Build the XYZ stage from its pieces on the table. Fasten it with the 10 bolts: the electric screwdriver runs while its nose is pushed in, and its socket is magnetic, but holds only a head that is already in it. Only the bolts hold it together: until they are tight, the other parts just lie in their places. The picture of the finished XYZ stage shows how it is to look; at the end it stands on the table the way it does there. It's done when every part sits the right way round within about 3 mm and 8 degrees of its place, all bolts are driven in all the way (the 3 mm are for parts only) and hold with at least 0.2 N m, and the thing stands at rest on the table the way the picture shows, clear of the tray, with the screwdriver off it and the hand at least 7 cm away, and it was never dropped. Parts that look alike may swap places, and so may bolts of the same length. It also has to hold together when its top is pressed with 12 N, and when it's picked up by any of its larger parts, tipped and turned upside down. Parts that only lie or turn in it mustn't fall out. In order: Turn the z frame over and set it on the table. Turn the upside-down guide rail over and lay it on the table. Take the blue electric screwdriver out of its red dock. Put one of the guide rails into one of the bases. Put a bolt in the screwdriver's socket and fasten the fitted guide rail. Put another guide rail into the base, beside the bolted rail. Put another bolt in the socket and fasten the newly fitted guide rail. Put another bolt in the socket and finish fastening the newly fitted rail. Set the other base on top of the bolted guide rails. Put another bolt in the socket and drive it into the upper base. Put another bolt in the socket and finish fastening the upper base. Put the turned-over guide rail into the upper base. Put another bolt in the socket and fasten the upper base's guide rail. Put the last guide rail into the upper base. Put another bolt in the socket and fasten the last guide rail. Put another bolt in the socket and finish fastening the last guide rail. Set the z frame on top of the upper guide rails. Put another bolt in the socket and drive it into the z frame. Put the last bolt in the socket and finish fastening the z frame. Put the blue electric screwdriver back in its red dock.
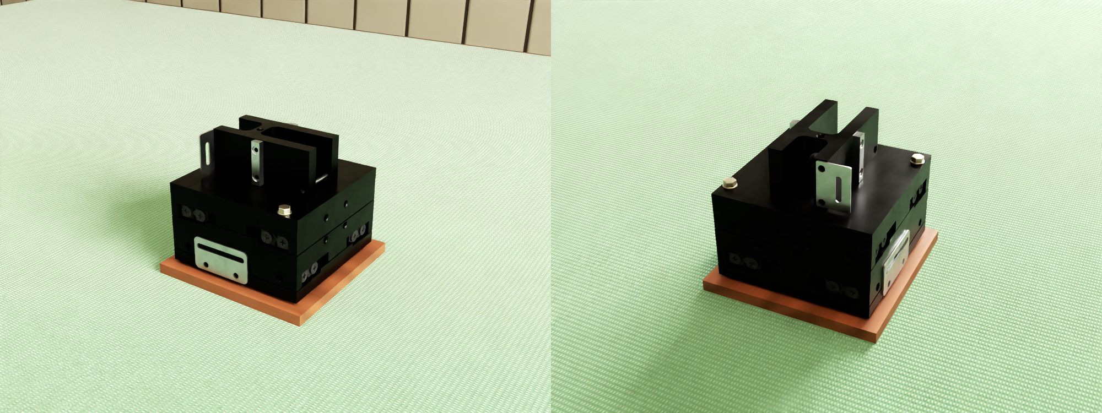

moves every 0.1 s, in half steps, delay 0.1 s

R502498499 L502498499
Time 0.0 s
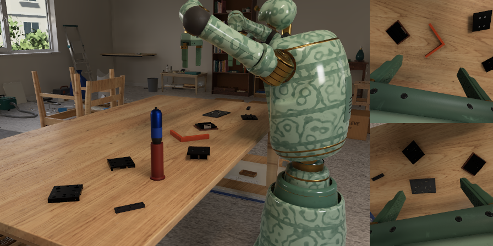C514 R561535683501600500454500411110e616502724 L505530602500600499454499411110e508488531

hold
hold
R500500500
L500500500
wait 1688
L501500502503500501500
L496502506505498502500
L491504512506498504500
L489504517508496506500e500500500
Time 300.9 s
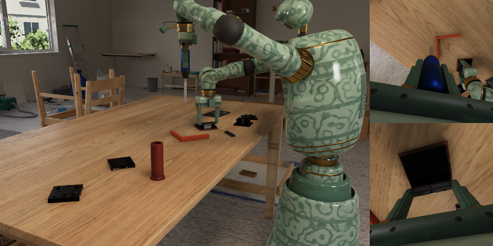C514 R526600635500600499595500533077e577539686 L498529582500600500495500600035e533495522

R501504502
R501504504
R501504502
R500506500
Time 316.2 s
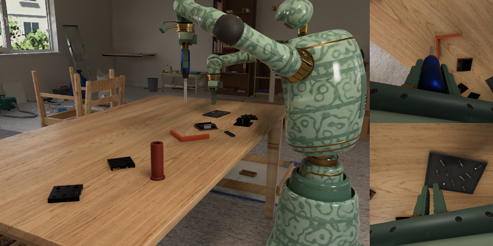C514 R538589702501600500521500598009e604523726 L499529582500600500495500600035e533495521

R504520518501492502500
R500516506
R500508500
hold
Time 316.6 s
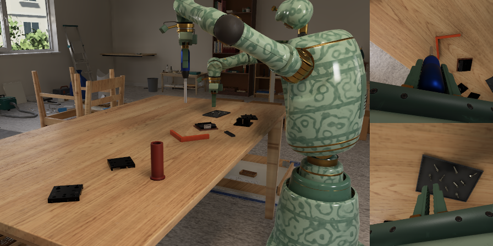C514 R538593706500600500516500599009e606525728 L499529582500600500495500600035e533495521

R502500499500500500500
hold
hold
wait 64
R500504500
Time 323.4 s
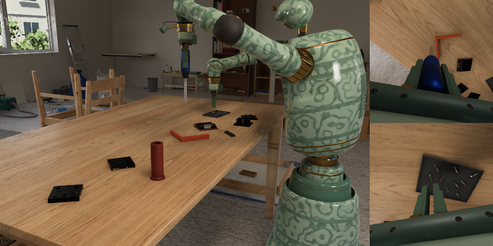C514 R538594706500600500516500599009e606525727 L499529582500600500495500600035e533495522

R500510500
R502520499500502500500
R502526499500504500500
R503528501
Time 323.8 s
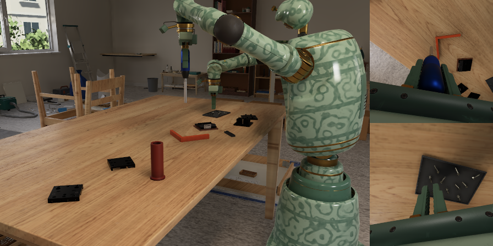C514 R538597706500600500517500599009e605527727 L499529582500600500495500600035e533495522

R501528502500502500500
R502528499
R502526499
R503520501
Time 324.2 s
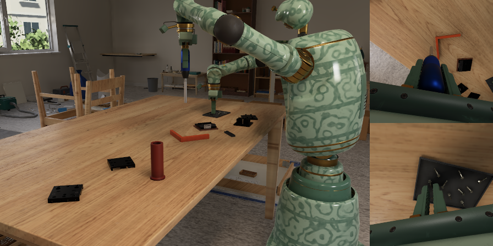C514 R538603706501600500518500598009e605530727 L498529582500600500495500600035e533495521

R502514499
R502506499
R502502499
hold
R502504499500500500497
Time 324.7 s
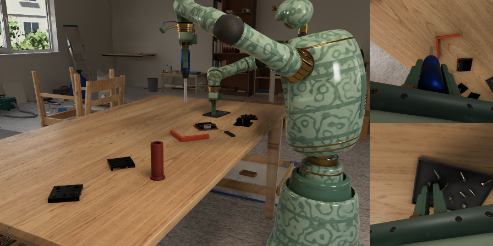C514 R538606706500600500518500598009e605532726 L499529581499600500495500600035e533495522

hold
hold
R503502501499500498497
hold
